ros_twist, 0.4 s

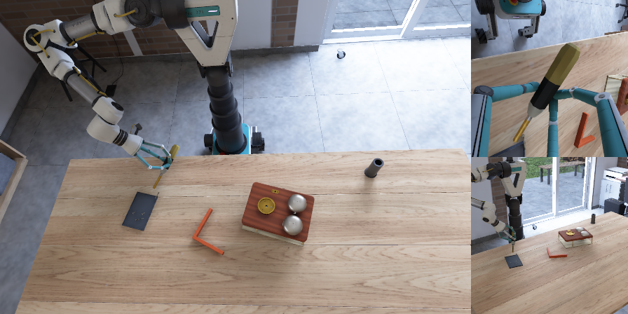R 366 -214 824, 8 61 -79, 60 60 53, 18, tips 0 -25 198, 3 10 195, -4 10 195. Base. Camera 908 167 1808, -49 -9 -86, -2 100 -9

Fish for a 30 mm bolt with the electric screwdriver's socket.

twist: {linear: {x: -0.025, y: 0.010, z: -0.020}, angular: {x: 0.07, y: -0.17, z: 0.28}}
gripper: {position: 0.020}
thumb: {thumb_x: 0.000, thumb_y: 0.000, thumb_z: 0.000}
index: {index_x: 0.000, index_y: 0.000, index_z: 0.000}
middle: {middle_x: 0.000, middle_y: 0.000, middle_z: 0.000}
cmd_vel: {linear: {x: 0.000, y: 0.000}, angular: {z: 0.000}}
